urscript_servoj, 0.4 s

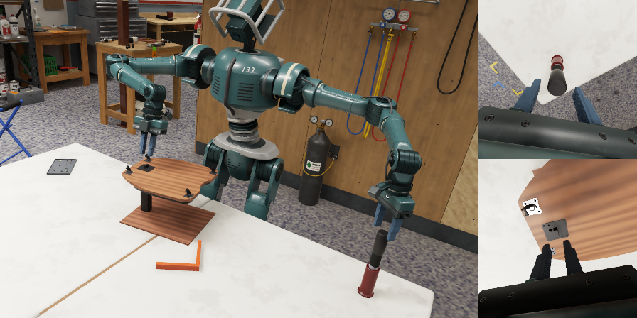R joints 87 46 -95 121 -110 78 -113, 425 -146 246, 26 5 -97, -18 98 0, 22. L joints 49 90 -58 68 -86 81 -67, 340 669 233, 0 0 -100, -71 -70 0, 56. Torso joints 476. Base. Camera 1336 731 808, -80 -44 -41, -52 85 10
servoj([1.5186, 0.8093, -1.6659, 2.1195, -1.9153, 1.3696, -1.9670]) # right
rq_move(204) # right
servoj([0.8493, 1.5628, -1.0133, 1.1837, -1.5080, 1.4140, -1.1761]) # left
rq_move(124) # left
set_torso([0.476])
set_base([0.000, 0.000, 0.0000])

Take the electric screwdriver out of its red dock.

servoj([0.7694, 1.5065, -1.0669, 1.1241, -1.4774, 1.2813, -1.1987]) # left
